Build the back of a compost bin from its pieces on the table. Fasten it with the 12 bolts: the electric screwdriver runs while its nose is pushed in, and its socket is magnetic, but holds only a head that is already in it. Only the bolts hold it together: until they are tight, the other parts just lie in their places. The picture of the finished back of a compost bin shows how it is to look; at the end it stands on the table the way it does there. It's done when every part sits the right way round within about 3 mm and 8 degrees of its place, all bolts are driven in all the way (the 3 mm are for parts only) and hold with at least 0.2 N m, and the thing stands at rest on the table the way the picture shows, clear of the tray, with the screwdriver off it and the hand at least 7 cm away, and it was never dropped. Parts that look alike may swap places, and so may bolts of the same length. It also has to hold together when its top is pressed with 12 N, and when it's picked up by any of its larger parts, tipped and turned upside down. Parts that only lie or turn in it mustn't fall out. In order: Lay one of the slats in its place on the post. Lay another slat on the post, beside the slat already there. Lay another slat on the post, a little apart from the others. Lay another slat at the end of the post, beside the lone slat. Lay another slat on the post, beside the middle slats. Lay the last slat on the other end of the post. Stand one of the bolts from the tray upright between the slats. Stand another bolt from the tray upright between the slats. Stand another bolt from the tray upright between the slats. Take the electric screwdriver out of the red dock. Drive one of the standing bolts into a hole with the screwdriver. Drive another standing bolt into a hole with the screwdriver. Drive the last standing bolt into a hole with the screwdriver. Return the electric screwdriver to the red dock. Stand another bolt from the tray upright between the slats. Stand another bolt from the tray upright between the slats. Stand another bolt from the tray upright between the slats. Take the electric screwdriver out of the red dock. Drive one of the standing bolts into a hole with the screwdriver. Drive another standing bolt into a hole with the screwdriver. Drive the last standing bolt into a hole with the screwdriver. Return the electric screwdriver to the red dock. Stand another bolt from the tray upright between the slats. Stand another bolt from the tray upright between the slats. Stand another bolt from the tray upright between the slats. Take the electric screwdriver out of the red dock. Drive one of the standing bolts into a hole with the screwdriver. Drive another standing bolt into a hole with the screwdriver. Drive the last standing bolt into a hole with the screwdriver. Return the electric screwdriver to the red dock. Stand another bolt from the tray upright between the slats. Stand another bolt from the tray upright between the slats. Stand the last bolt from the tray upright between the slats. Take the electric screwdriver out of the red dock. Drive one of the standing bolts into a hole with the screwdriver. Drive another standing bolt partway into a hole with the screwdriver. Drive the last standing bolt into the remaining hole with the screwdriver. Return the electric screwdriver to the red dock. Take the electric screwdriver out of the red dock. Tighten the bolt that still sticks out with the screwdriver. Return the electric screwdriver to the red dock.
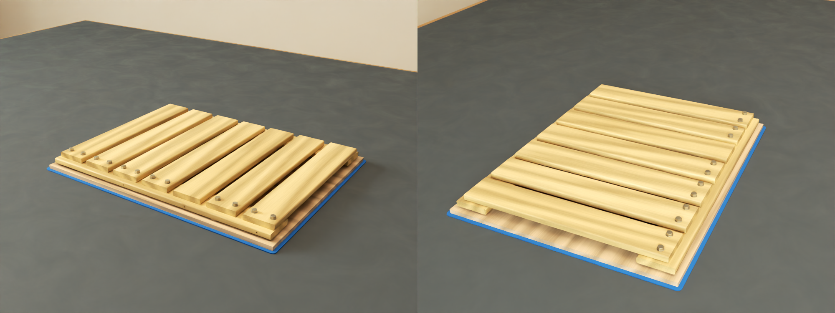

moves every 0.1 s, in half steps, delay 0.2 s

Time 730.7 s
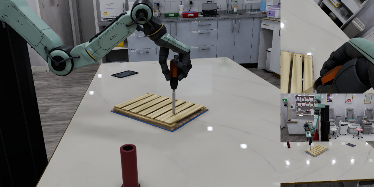C519 R525568501496600499596505528020t521537648i531573650m509577649r486551567e426550505

Rt503538484
hold
hold
hold
hold
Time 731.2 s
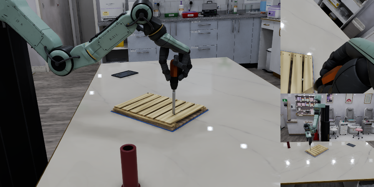C519 R525568501496600499596505528019t519537648i531573650m509577649r486551567e426550505

hold
hold
Rt504538484
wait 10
Rt505538484
Rm498478489
hold
hold
hold
